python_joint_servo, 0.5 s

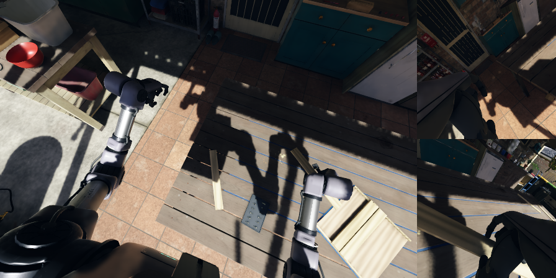R joints 2 19 100 -5 -79 53, 466 -434 850, -1 10 -100, 65 -75 -8, 21, tips 15 22 109, 23 70 110, 5 45 63, -12 43 56, -28 40 51. L joints 18 28 107 32 -85 -1, 546 385 987, 0 0 -100, -98 18 0, 30, tips 15 -16 109, 24 -77 110, 5 -44 74, -11 -40 66, -27 -38 60. Torso joints 578. Base. Head 20 69. Camera 213 19 1585, 34 12 -93, 33 -94 0
right.servo_j([0.036, 0.324, 1.737, -0.091, -1.376, 0.929])
right.gripper.move(0.021)
right.move_thumb(0.015, 0.022, 0.109)
right.move_index(0.023, 0.070, 0.110)
right.move_middle(0.005, 0.045, 0.063)
right.move_ring(-0.012, 0.043, 0.056)
right.move_little(-0.028, 0.040, 0.051)
left.servo_j([0.309, 0.485, 1.863, 0.562, -1.486, -0.016])
left.gripper.move(0.030)
left.move_thumb(0.015, -0.016, 0.109)
left.move_index(0.024, -0.077, 0.110)
left.move_middle(0.005, -0.044, 0.074)
left.move_ring(-0.011, -0.040, 0.066)
left.move_little(-0.027, -0.038, 0.060)
torso.move(0.578)
base.move(0.000, 0.000, 0.000)
head.move(0.341, 1.200)

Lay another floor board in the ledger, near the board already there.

right.servo_j([-0.046, 0.531, 1.727, 0.020, -1.478, 1.317])
right.gripper.move(0.006)
right.move_thumb(0.019, 0.043, 0.101)
right.move_index(0.022, 0.051, 0.100)
right.move_ring(-0.012, 0.042, 0.056)
right.move_little(-0.027, 0.040, 0.051)
left.servo_j([0.308, 0.484, 1.864, 0.560, -1.487, -0.016])
left.move_thumb(0.016, -0.015, 0.109)
left.move_index(0.023, -0.077, 0.109)
left.move_ring(-0.012, -0.040, 0.066)
left.move_little(-0.027, -0.038, 0.059)
